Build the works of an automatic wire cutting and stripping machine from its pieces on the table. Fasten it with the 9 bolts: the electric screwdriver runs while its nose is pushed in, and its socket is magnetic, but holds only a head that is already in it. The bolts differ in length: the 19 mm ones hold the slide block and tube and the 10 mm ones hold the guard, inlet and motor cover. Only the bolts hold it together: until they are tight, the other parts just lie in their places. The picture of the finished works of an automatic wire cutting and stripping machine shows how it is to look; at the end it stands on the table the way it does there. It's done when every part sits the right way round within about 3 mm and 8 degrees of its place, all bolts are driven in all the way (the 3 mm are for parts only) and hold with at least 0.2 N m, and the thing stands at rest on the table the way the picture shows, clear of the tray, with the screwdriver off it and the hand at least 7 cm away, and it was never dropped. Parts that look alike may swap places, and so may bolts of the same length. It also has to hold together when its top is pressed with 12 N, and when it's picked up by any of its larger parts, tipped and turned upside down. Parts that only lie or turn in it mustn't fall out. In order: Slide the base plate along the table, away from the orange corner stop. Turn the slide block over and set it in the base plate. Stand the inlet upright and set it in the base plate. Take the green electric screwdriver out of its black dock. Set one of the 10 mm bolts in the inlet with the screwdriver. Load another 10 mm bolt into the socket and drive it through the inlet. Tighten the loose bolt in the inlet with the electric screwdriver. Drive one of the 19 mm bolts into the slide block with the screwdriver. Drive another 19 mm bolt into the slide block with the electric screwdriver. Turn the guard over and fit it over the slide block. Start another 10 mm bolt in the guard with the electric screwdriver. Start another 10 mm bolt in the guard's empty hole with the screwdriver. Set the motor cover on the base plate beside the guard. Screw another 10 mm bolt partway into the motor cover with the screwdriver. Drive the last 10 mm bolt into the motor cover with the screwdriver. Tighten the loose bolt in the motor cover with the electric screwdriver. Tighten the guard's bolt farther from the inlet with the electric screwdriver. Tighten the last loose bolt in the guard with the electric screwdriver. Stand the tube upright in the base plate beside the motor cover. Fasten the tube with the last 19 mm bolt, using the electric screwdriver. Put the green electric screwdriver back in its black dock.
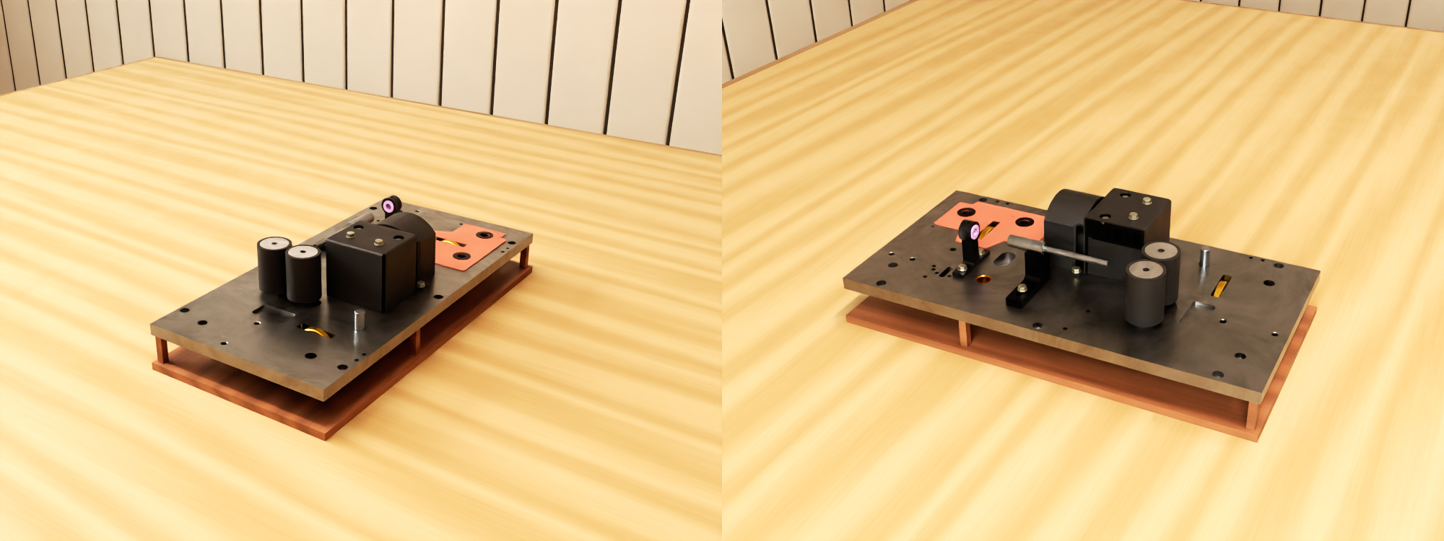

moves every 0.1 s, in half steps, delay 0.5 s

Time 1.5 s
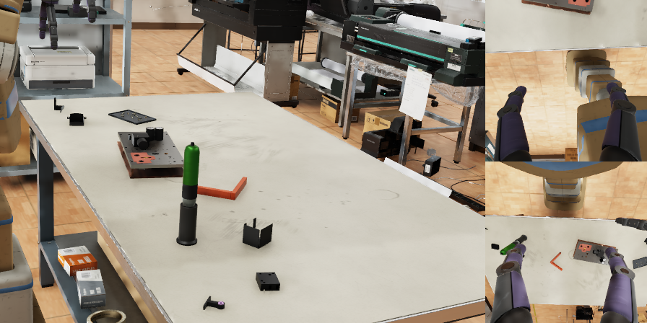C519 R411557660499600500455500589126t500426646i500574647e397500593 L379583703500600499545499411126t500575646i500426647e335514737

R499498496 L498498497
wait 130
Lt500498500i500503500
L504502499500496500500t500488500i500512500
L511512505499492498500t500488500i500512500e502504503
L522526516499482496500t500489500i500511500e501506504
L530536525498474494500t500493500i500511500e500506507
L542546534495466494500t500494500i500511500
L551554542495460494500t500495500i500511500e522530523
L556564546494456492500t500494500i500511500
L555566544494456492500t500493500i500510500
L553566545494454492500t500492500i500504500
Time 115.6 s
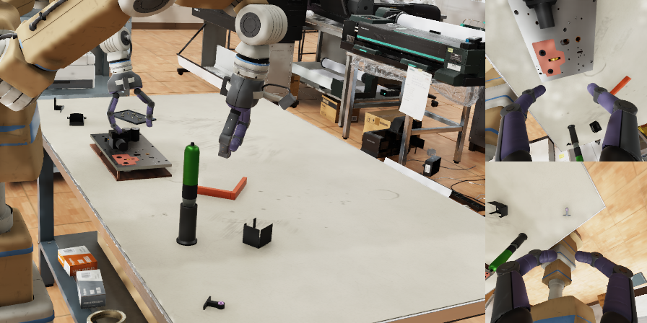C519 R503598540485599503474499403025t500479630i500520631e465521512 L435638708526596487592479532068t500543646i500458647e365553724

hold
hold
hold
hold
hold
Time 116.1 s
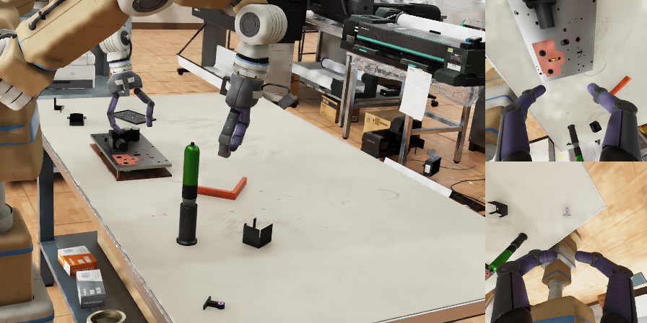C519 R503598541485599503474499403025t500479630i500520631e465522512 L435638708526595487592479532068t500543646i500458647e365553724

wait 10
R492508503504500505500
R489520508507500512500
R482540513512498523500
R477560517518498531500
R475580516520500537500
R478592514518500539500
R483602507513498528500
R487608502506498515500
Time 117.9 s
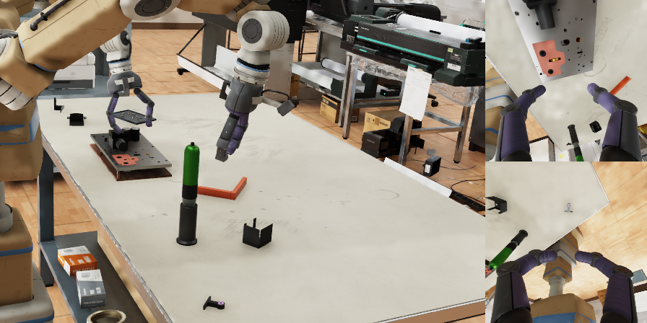C519 R502600542479598506475500403025t500479630i500520631e467523512 L435638708527595487592479532068t500543646i500458647e365553724

R494608495499500498500
R504606492494500485500
R516602488488502474500e507562472
R524596485485502466500
R524580482484502462500e497548465
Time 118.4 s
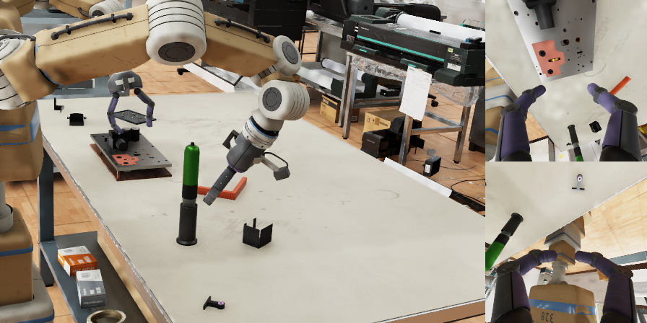C519 R496623546451586518475506403025t500479630i500521631e478540518 L435638709526595487592479532068t500543646i500458647e365553724

R521568487486502463500
R515548489490504470500
R511532492493502478500
R506512495497502485500
hold
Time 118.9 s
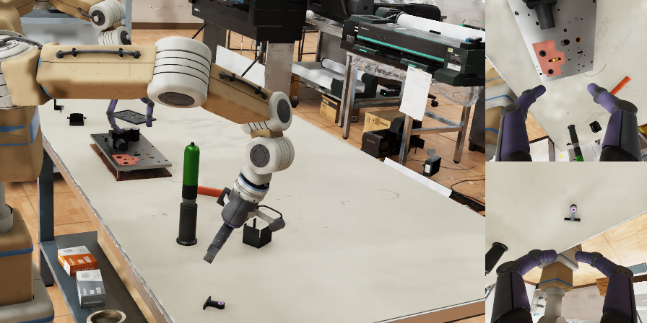C519 R500651543466593510476501403025t500479630i500521631e481556513 L435638708527595487592479532068t500543646i500458647e365553724

hold
hold
hold
hold
hold
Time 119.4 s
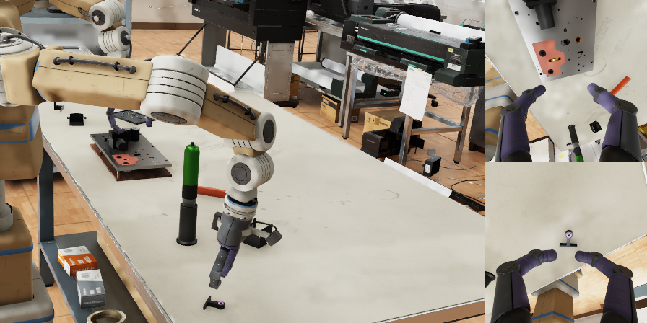C519 R503661541484599504474499403025t500479630i500521631e480562507 L435638708526595487592479532068t500543646i500458647e365552724

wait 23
R497500500t500502500i500499500
R497506500t500504499i500496498
R494512499t500506498i500493497
R490522497498498501500t500506498i500491496
R489530495
R489536495t500497502i500504503
R489536495
R493528498i500506503
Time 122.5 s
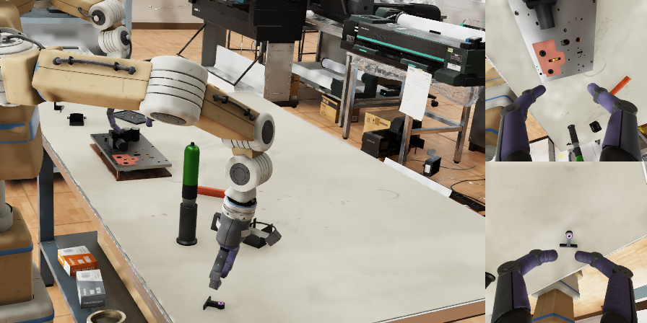C519 R503662541485599504474500403023t500480630i500520630e480563507 L435638708526595487592479532068t500543646i500458647e365552724

R497518500
R497510500
R497504500
hold
hold
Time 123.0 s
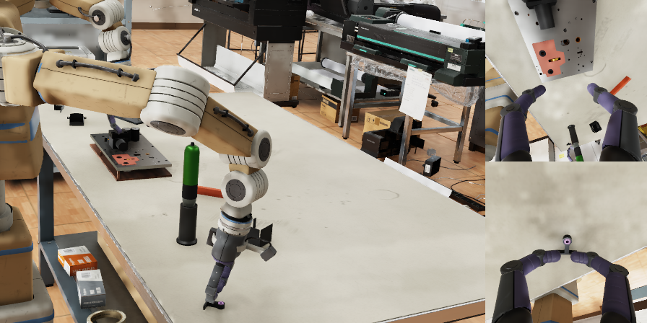C519 R501670540484599503475498403016t500483630i500516630e480567508 L435638708526595487592479532068t500543646i500458647e365552724

R497498500
hold
hold
hold
R497502500
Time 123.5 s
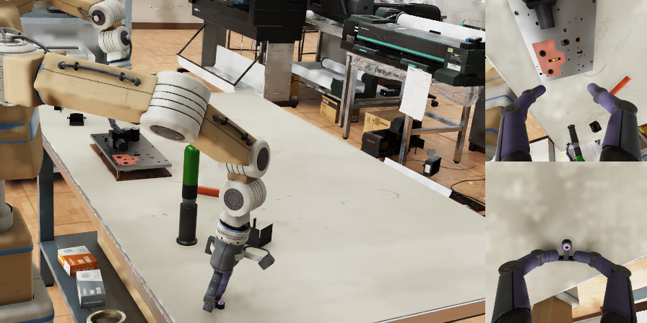C519 R501673540484599503475499403020t500481630i500518631e480569509 L435638708526595487592479532068t500543646i500458647e365552724

R497506500
hold
R499502498t500502500i500499500
R499500498t500503499i500496498
Rt500505498i500493497
Rt500505498i500492497
hold
R497498500t500503499i500496499
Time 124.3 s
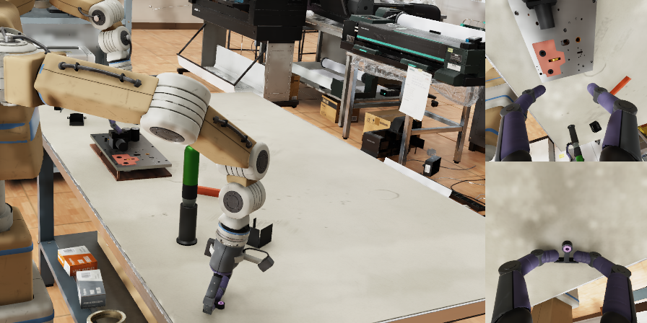C519 R501674540484599503475499403020t500482630i500518631e481570509 L435638708526595487592479532068t500543646i500458647e365552724

R497500500t500502500i500499500
Rt500503500i500497500
R499500498i500497499
Rt500503500i500496499
hold
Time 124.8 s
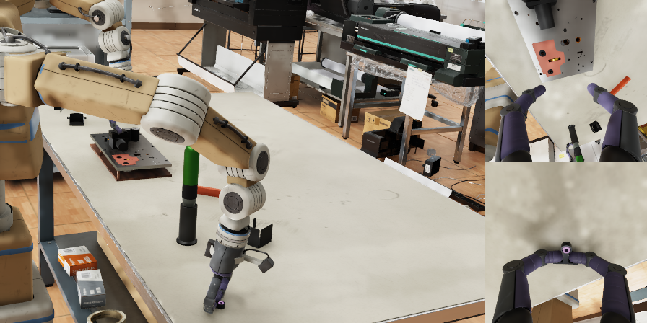C519 R501675540484599503475499403007t500487628i500511628e481570509 L435638708526595487592479532068t500543646i500458647e365552724

R499502498
Rt500503500i500495499
Ri500495498
R498500497
Ri500494498
Rt500503499
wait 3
Ri500494497
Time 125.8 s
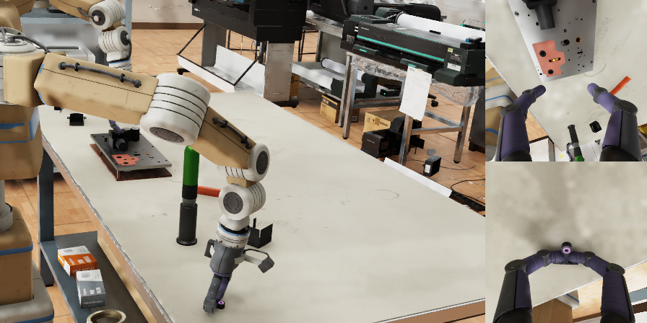C519 R501675540484599503475499403004t500490628i500510628e481570510 L435638709527595487592479532068t500543646i500458647e366552724

hold
hold
hold
hold
Re492546486
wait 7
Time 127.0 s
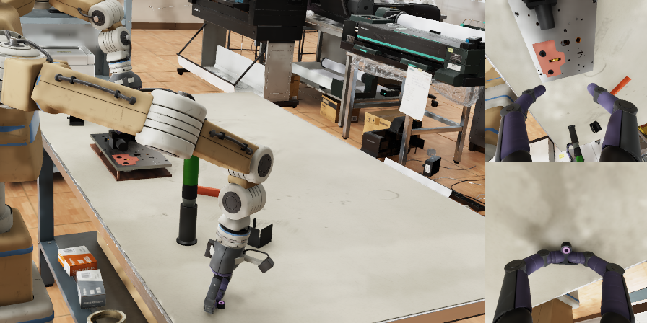C519 R501675540484599503475499403003t500490628i500509628e479576507 L435638709527595487592479532068t500543646i500458647e365553724

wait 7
R497500500t500503500
R497496500
R496488501
R495474506504504502500t500504499
R492458516508508504500i500493496
R489446533514516509500
R487438549521524515500
R483438565528534522500
R478438575533542528500
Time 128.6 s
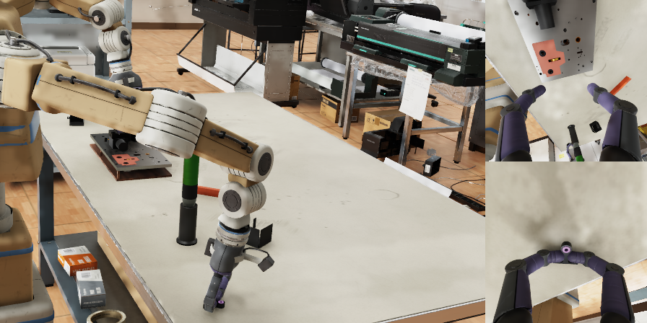C519 R501674541484599503475499403003t500490629i500510629e479575507 L435638708526595487592479532068t500543646i500458647e365553724

R472444580534544537500
R470448581535544541500
R468448578534544547500
R466446572533544552500
R472446563530542555500
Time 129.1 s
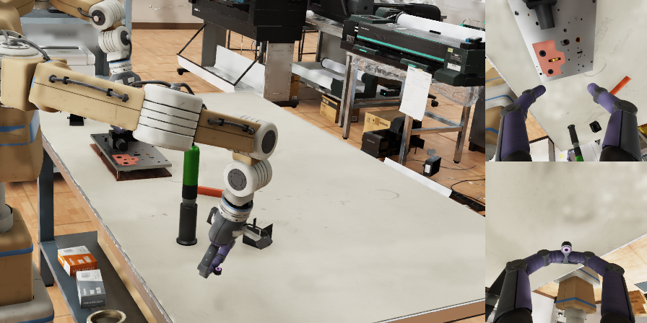C519 R498660553475594524454511412003t500490629i500510629e478572503 L435638708527595487592479532068t500543646i500458647e365553724

R477450557528540556500
R479448553527540557500t500504498
R483448547524538560500i500493497
R489450543524536560500
R497452540523536562500
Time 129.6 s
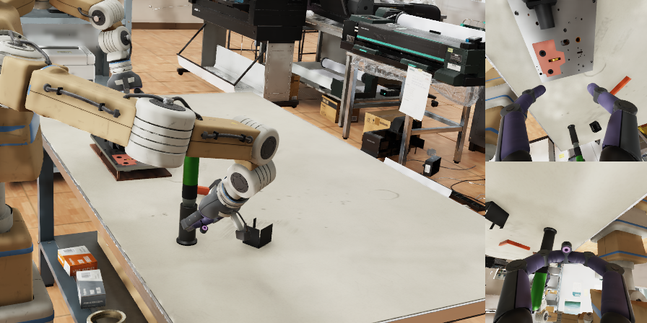C519 R490646574460569560421506440003t500490629i500510629e476577499 L435638708526595487592479532068t500543646i500458647e365553724

R502454533524534564500
R506458525522534563500
R510466520522534563500
R512470516522534563500
R517474513523532565500
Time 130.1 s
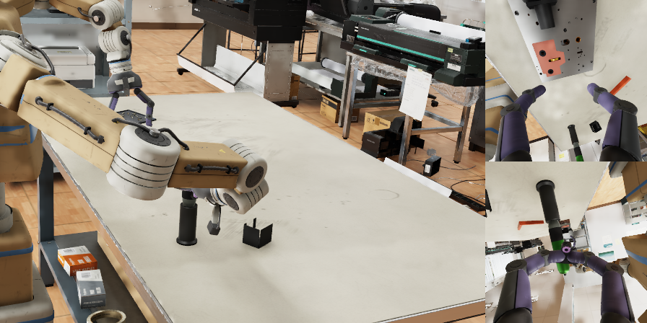C519 R486632587458532585410471467003t500490630i500509629e471587494 L435638708527595487592479532068t500543646i500458647e365553724

R520476510523532565500
R528482504523532565500
R532488499523532565500
R534494492524532564500
R535500487525532561500e438550513
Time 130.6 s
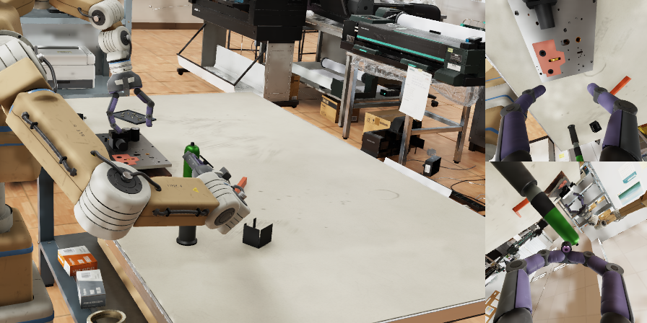C519 R489622594477497597431429482003t500490630i500509629e461602490 L435638708527595487592479532068t500543646i500458647e365553724

R535506480526532563500
R535510477528532562500
R537516473529532560500
R536520468529532560500
R536528464531534559500
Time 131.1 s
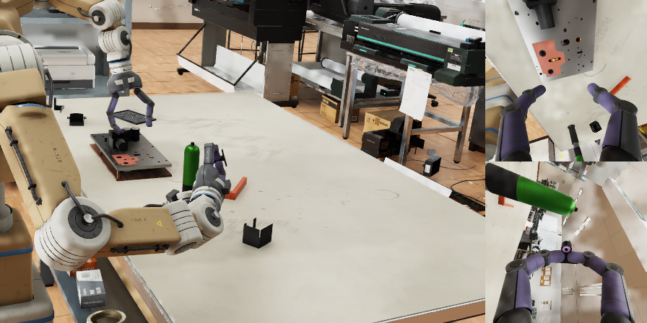C519 R498618594512475596475406479003t500490630i500509629e446617490 L435638708526595487592479532068t500543646i500458647e365553724

R533534461532536558500
R531540458535536554500
R530544456536536553500
R524546455537538550500
R519550449539540550500
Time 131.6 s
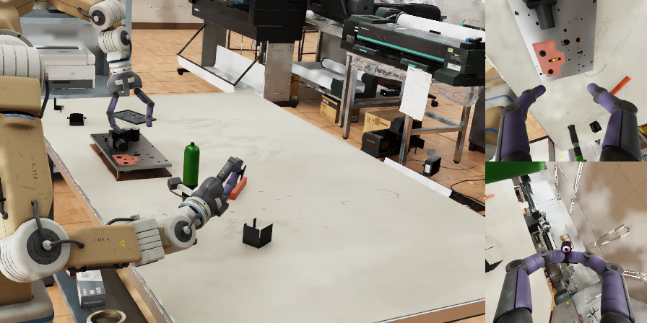C519 R509621587552471581518411457003t500490630i500509629e429628495 L435638708526595487592479532068t500543646i500458647e366553724

R514556445539540546500
R510564443540542545500
R505570442538544542500
R501572444537544537500
R498576450536544533500t500505497
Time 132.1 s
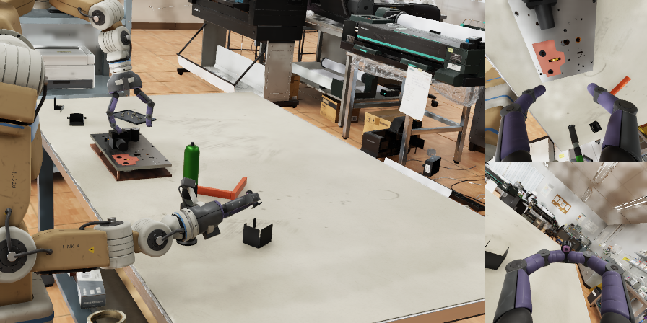C519 R518633575584484551535444425003t500490630i500509629e413636507 L435638709527595487592479532068t500543646i500458647e366553724

R495572459532538526500
R494566468524530520500
R497552475515522514500
R500538483509512509500
R500522490
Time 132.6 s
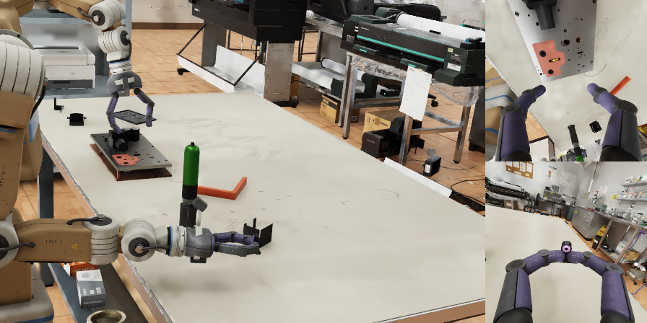C519 R521651559599507515515485402002t500490630i500509629e401639524 L435638709527595487592479532068t500543646i500458647e366553724

R501508494501502502500
hold
R499498498
hold
hold
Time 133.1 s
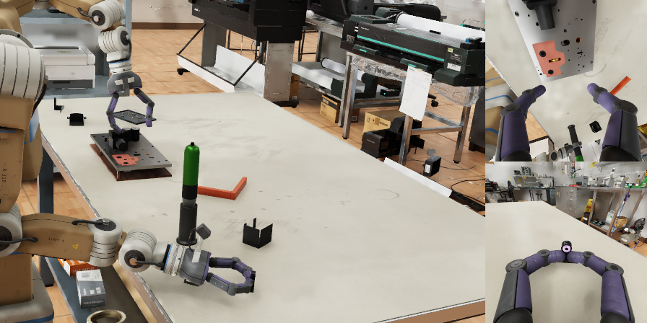C519 R521666552598519497497502400002t500490629i500509629e400639536 L435638709527595486592479532068t500543646i500458647e366553724

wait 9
R499500496
R498502494499498498500
R496504495
R496506495500498497500
R496508495
R496508495500498497500
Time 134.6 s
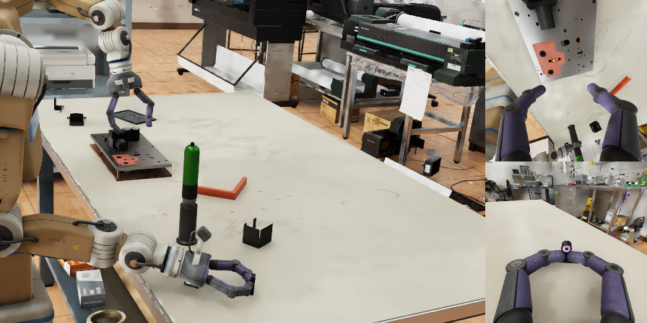C519 R521667552598520496496502400002t500490629i500509629e400639537 L435638709527595486592479532068t500543646i500458647e366553724

R496506495
R498504497
R499504498
R499504498
R499504498
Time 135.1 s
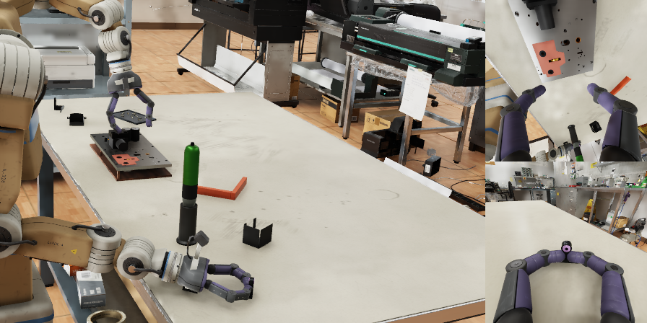C519 R520669551598518498497501400002t500490629i500509629e400639535 L435638709527595486592479532068t500543646i500458647e366553724

hold
R499498498
hold
hold
hold
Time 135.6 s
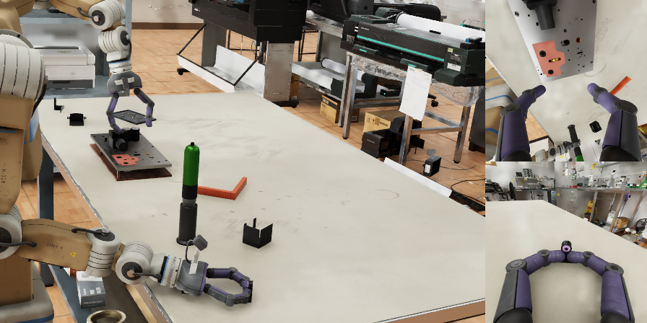C519 R520670551598517498498501400002t500490629i500509629e400639535 L435638709527595486592479532068t500543646i500458647e366553724

hold
hold
hold
Ri500494497
R499498496t500502499i500497499
Rt500499500i500501500
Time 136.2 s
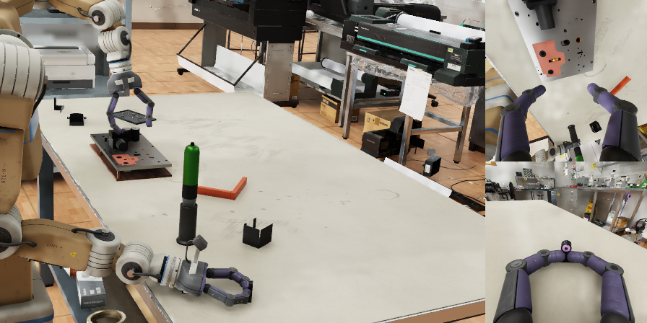C519 R520670551598518498498501400002t500490629i500509629e400639535 L435638709527595486592479532068t500543646i500458647e366553724

Rt500497500i500503500
Rt500493501i500506500
Rt500490501i500509501
Rt500493500i500508501
hold
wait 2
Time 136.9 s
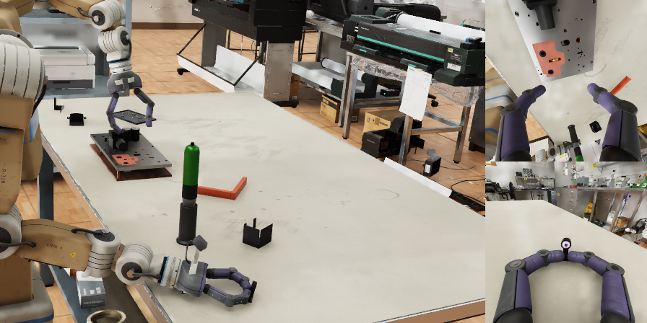C519 R520670551598518498498501400005t500489629i500510629e400639534 L435638709527595486592479532068t500543646i500458647e366553724

hold
hold
hold
hold
hold
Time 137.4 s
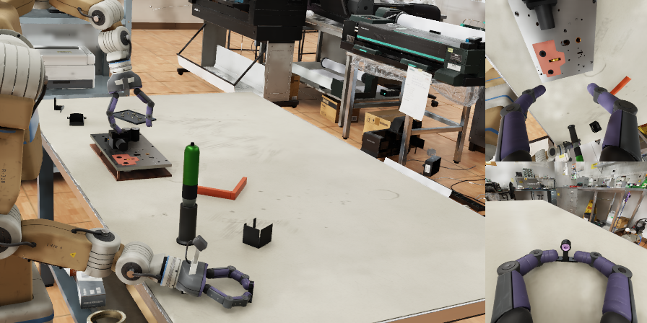C519 R520670551598518498498501400022t500480630i500519630e400639534 L435638709527595486592479532068t500543646i500458647e366553724

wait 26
R496494498
R489488498
R479478498
R467470499
R466466500499500498500
R471470501
R483480500
R493492498
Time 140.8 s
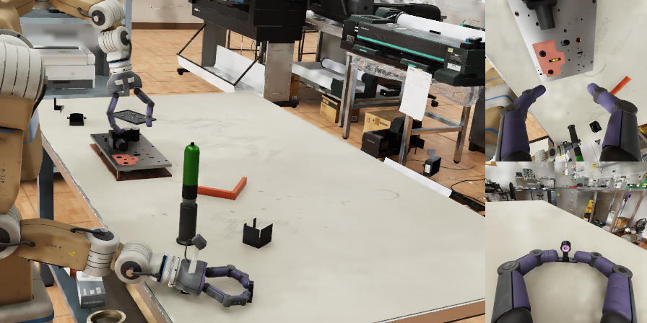C519 R519669551598518498498501400023t500480630i500519630e399639534 L435638709527595486592479532068t500543646i500458647e366553724

R498498497
hold
hold
hold
Rt500495505i500505505
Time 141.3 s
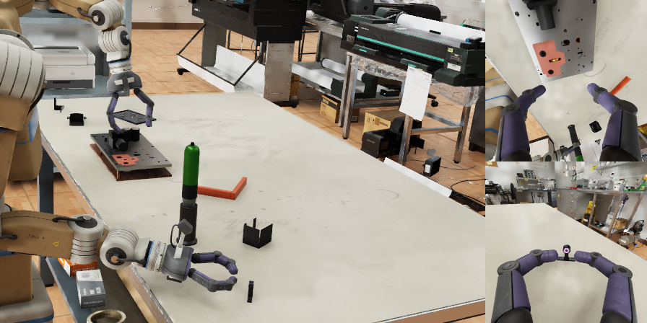C519 R512663551598517498498501400023t500480630i500519630e391637534 L435638709527595486592479532068t500543646i500458647e366553724

Rt500484513i500519514
Rt500465517i500539517
Rt500456512i500543512
Rt500466504i500536503
Rt500478498i500521498
hold
Rt500495499
